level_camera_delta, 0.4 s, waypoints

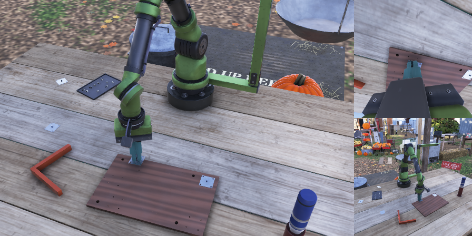R -123 694 680, 0 100 0, 99 0 14, 4. Camera 1502, -1 64 77, 100 1 0

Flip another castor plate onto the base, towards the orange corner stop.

R496506502500500500496
